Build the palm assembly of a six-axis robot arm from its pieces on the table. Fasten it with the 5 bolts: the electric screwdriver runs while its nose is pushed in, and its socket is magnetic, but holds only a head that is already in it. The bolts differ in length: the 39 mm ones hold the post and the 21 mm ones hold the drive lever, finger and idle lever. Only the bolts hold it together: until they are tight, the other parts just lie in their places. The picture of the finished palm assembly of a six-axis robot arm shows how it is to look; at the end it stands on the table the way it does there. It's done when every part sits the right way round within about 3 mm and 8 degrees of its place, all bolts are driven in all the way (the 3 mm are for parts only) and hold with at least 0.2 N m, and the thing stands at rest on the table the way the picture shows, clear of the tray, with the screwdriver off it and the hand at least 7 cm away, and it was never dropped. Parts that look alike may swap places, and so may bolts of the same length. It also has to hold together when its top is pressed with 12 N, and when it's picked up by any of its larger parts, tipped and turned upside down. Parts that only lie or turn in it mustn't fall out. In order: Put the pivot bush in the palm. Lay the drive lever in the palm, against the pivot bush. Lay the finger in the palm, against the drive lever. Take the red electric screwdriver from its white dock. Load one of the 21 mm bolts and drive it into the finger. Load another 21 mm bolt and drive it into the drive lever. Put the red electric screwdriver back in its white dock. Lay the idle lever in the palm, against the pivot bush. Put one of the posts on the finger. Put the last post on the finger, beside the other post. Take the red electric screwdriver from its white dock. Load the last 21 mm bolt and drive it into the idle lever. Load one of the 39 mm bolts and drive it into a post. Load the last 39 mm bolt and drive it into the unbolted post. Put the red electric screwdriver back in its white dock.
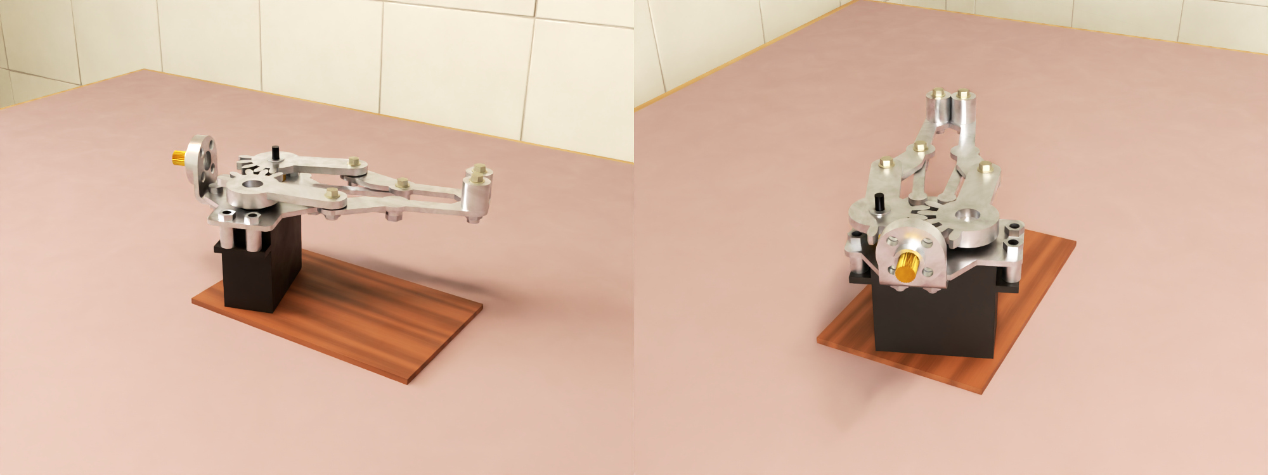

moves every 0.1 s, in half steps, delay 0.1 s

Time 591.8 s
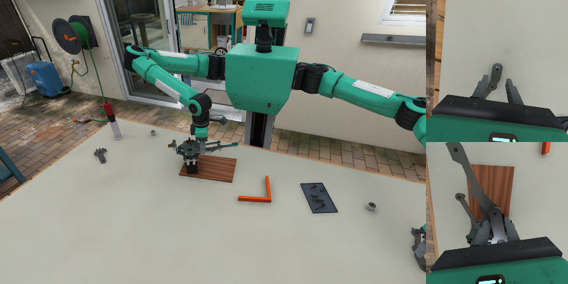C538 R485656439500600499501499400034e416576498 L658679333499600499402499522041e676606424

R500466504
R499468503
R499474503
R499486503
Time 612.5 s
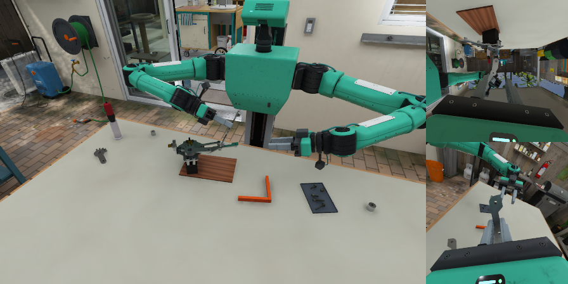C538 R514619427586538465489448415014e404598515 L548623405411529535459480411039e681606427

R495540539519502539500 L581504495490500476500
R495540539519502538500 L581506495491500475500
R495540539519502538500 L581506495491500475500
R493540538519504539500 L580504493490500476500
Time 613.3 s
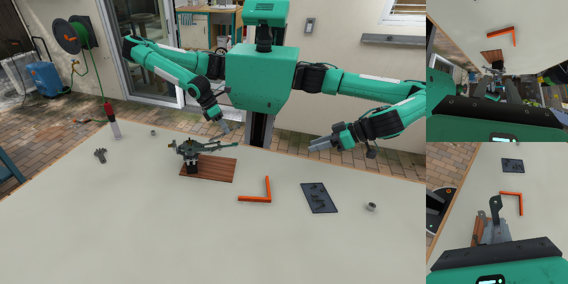C538 R512637443548585480507473404014e413567509 L582626402427562529452483414039e695601444

R492546541518504540500 L539500498494500487500
R492548541517504538500 L529500501496500491500
R491544539515504535500 L516498502
R491536534514504531500e562464453
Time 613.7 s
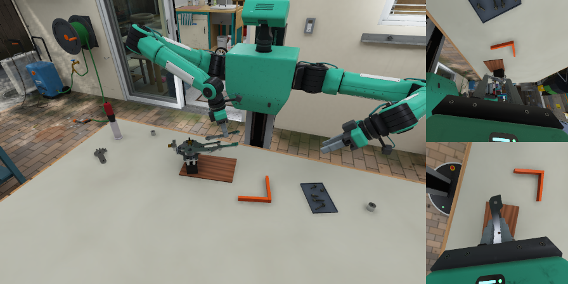C538 R510647451521597491510489401014e425556499 L592626401433570526450485415039e698601447

R492528527511504526500
R495520519508502518500
R497510514504500509500
R497502508502500504500
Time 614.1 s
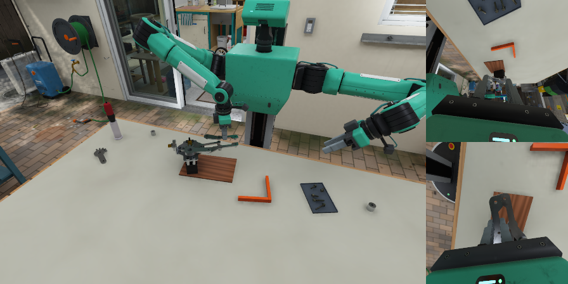C538 R509654457502600499509499400014e436550491 L592626401434570526450485415039e698601448

hold
hold
hold
hold
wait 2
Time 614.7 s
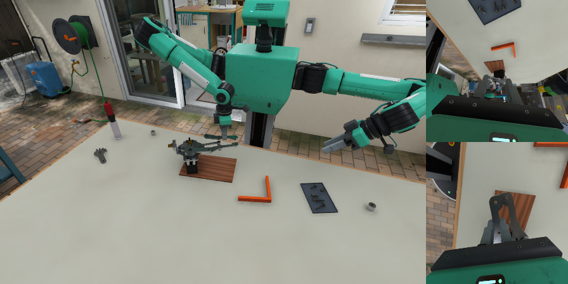C538 R508654457500600500509500400014e436550490 L592626401434570526450485415039e698601448

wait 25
R499500503
R500504504
R500508504
R498512505
R497514503
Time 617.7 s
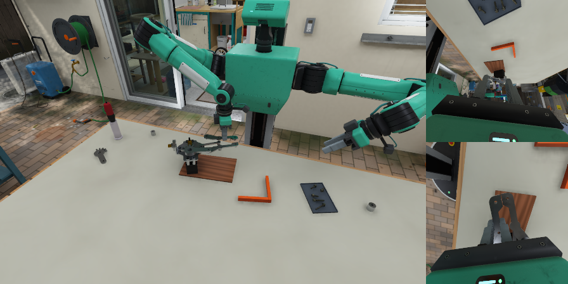C538 R508655458500600500509500400014e437550490 L592626401434570526450485415039e698601448

R497514503
R496512502
R498510501
R500506500
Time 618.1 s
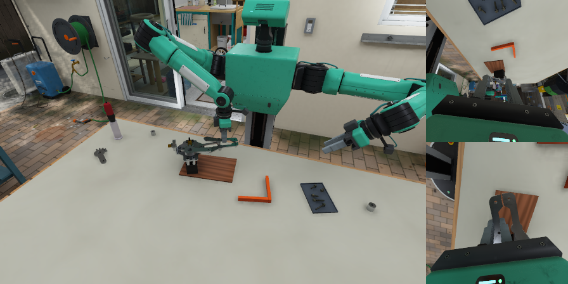C538 R508659458500600500509500400014e437552488 L592626401434570526450485415039e698601448

hold
R499500503
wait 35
R500500500
hold
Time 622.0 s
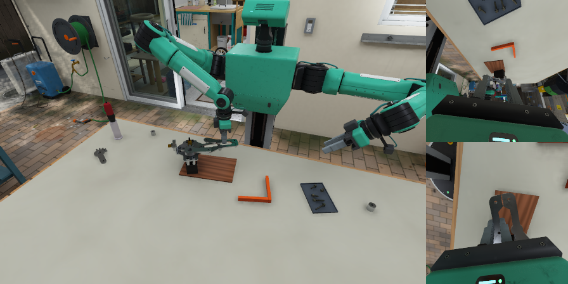C538 R508660458500600500509500400014e437552487 L592626401434570526450485415039e698601448

hold
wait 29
R499500503500500500515
R499500503500500500508
hold
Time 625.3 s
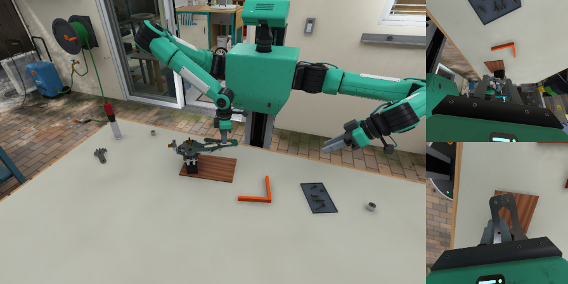C538 R508660457500600500509500400018e437552487 L592626401434570526450485415039e698601448

R499498503
hold
R499496503
R499492503
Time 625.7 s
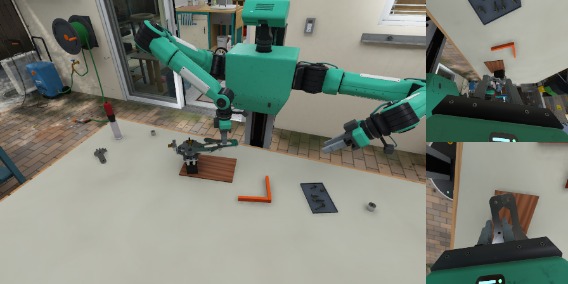C538 R508660457500600500509500400022e437552487 L592626401434570526450485415039e698601448

R499484503
R499474503
R499468503
R499466503
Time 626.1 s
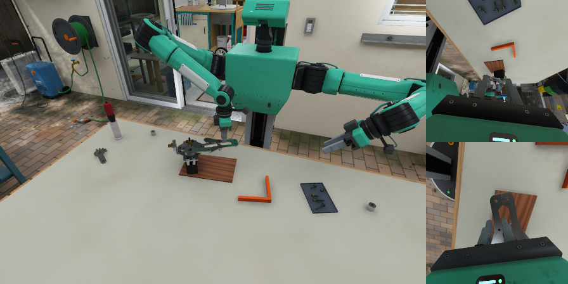C538 R508656457500600500509500400022e437551489 L592626401434570526450485415039e698601448

R500472500
R500478500
R499488503
hold
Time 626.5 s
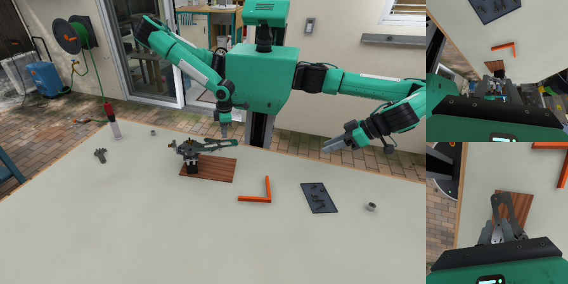C538 R508651457500600500509500400022e436549492 L592626401434570526450485415039e698601448

hold
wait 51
R499496503 L499496503
R499488503e503490501 L499488503e498484496
R499476503e503474501 L500474504e498470496
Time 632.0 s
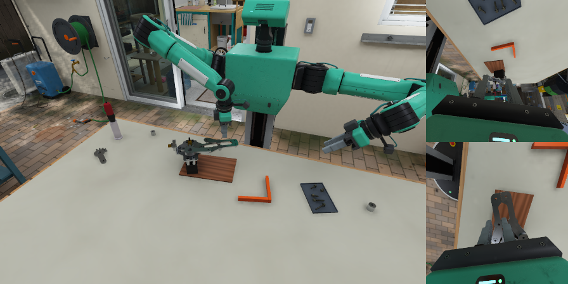C538 R508650457500600500509500400022e436548492 L592626401434570526450485415039e698601448

R499460503e502460499 L500458504e498458496
R499448503e499450498 L499448503e498448496
R499440503e498442496 L499440503e498438495
R499436503e498438495 L499436503e498436496
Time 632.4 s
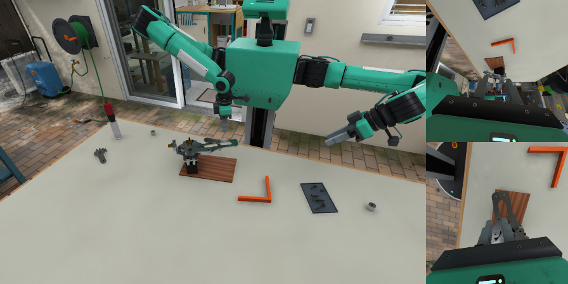C538 R508641457500600500509500400022e436540493 L592617401434570526450485415039e698593448

R499438503e497436493 L497436503e498436496
R499442503e497440488 L497440503e498442495
R499450503e495446485 L499450503e498450495
R499464503e495458483 L499464503e498462496
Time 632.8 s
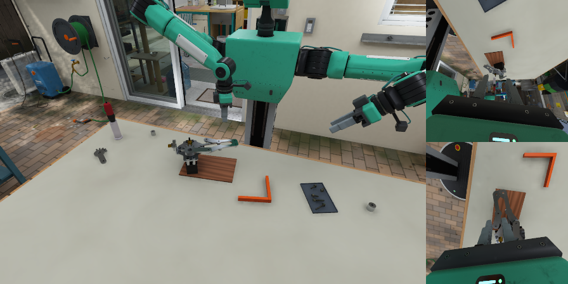C538 R508628457500600500509500400022e437528495 L592604401434570526450485415039e698580448

R497480503e495474483 L499480503
Le498492496
Re497500493
Le498510495
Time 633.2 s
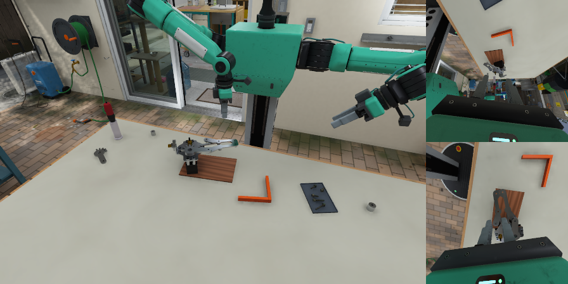C538 R508625457500600500509500400022e436522493 L592601401434570526450485415039e698573448

hold
hold
hold
hold
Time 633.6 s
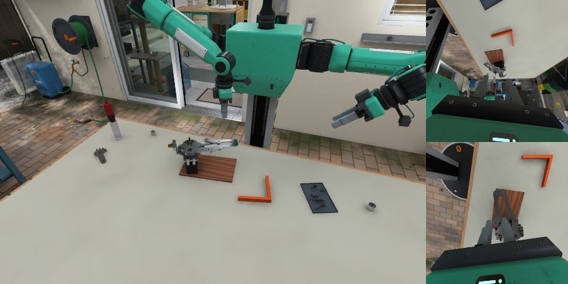C538 R508625457500600500509500400022e436523493 L592601401434570526450485415039e698575448

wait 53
R495498504500498500540 L499500503499500498475
R485498506500490500500 L501506502498500496500
R471500513500480500500 L501516502498500495500
R450500520500464500500 L499528503497498488500
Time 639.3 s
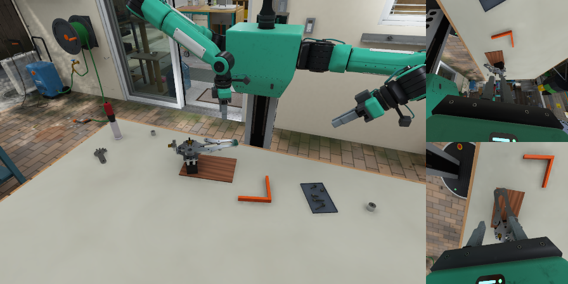C538 R506625458500600500514500401062e435523494 L593602401435572526450485415014e698575448

R429500527497450499500e435526557 L501538502497498484500
R410500535497440499500 L503552501496496480500
R401500539500432500500 L504562500494496476500
R401502539501428502500 L506572499492496473500
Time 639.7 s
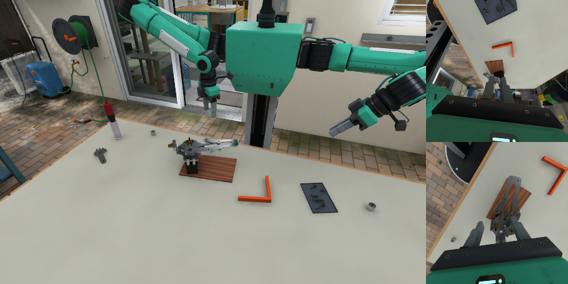C538 R490625464501600499550499413062e421529507 L593612401444580522450489414014e697574446

R401500537501426502500e426578611 L507574497492494471500
R399498538501428502500 L507576497492494471500
R399498538500428500500e447588617 L506578499492494471500
R399496538498428501500 L506576499490494472500
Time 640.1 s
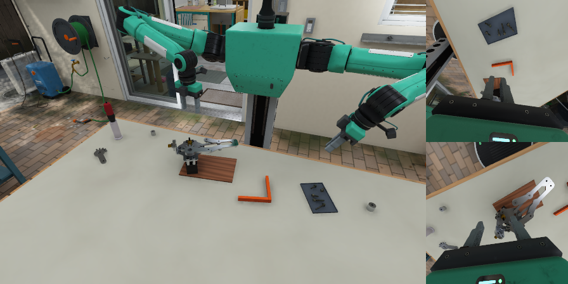C538 R469625471501600500587499451062e406544531 L595628400461591516452495413014e695575443

R399498538499428503500 L506576499490494472500
R401498537499428503500 L506576499490494472500
R399498538501428502500 L508574499490492472500
R399498538501426502500 L507568497491494474500
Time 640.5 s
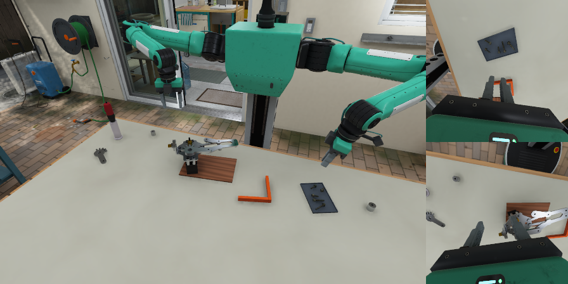C538 R448625479501600500600499502062e400560556 L596645399480598508455498411014e690576437

R400498535501426502500 L508560499492494477500
R400498535501428502500 L506550499492496482500
R400498535501428502500 L505538498494496485500
R399498538498428501500 L504528498495498489500
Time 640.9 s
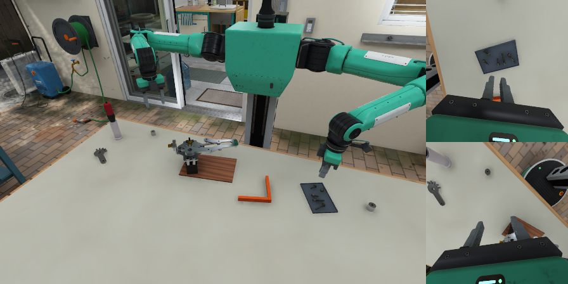C538 R427625487501600501585499553062e401573574 L597657399495600502458500409014e684578431

R399498538500428500500 L503518501497498493500
R398496536501428502500 L503506501
R399496533499426503500e511526526
R400494535499426503500 Le496494495
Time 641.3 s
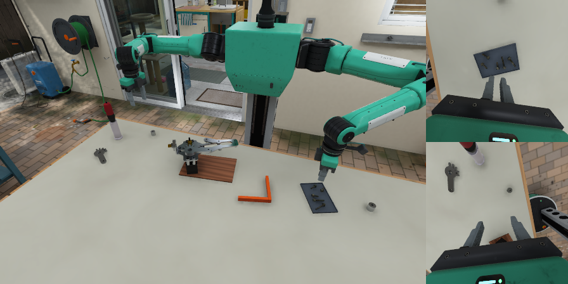C538 R405625494501600501546499589062e405582585 L597661398500600500460500408014e682579428

R401496537501428502500e508520514
R400496535501428502500
R400498535501428502500
R400498535499428503500
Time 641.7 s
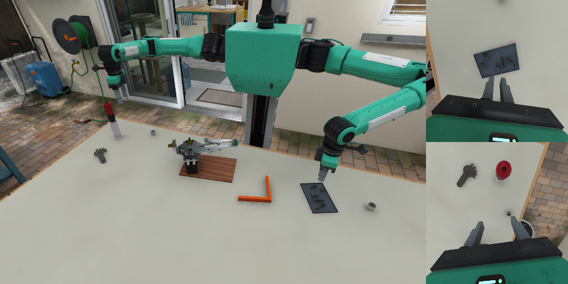C538 R384625502501600501494499600062e407587590 L597661398500600500460500408014e682579428

R406502535499432503500
R415506531501440502500
R432508523501450502500
R453508516499466503500
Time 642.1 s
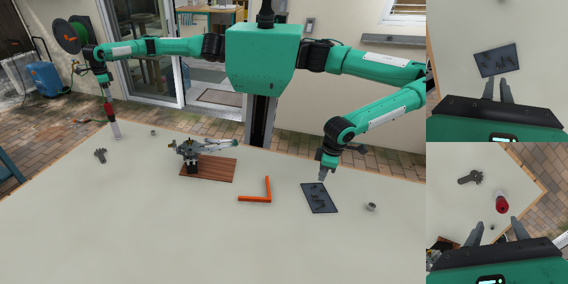C538 R365627509501600501449500586062e407586590 L597660398500600500460500408014e682579428

R473506508499480503500
R489502505501490502500
R498498501
hold
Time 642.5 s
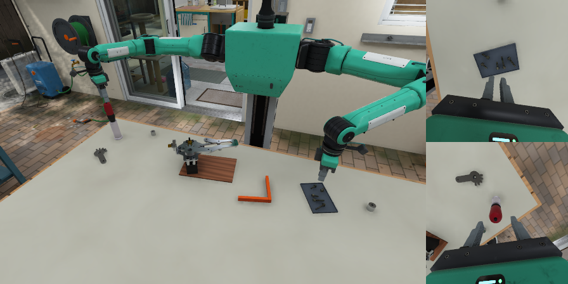C538 R359629511500600501438499578062e407585590 L597661398500600500460500408014e682579428

hold
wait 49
L503500501500500500503
R503500501 L503502501500506500500
R503504501 L503504503500514500496
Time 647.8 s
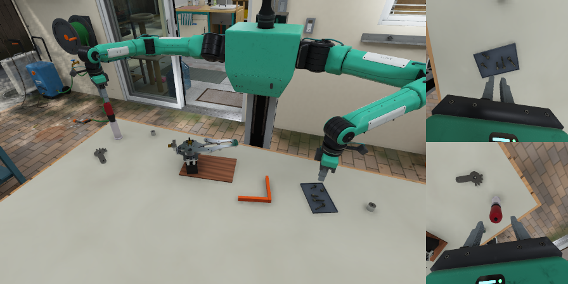C538 R359628511500600501438499578062e407585590 L597661398500600500460500408015e682579428

R503510501e499508498 L503506503500528500500
R503514501498500501500 L503510501500542500500e496498495
R504522500 L503514501500558500500
R504526500 L503514501498568501500
